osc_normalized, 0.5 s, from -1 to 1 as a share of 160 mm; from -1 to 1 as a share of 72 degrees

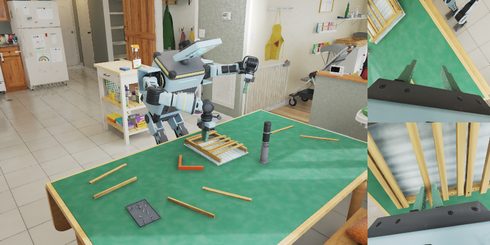R 575 -207 67, 0 -8 -100, 100 -6 0, 15. L 441 304 241, 6 -33 -94, -63 72 -29, 60. Base. Camera 1703 -1288 804, -72 59 -37, 63 77 0

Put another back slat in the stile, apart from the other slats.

[-0.017, -0.004, -0.019, 0.000, 0.000, 0.000, 0.99, 0.000, 0.000, 0.000, 0.000, 0.000, 0.000, -0.10, 0.000, 0.000, 0.000]
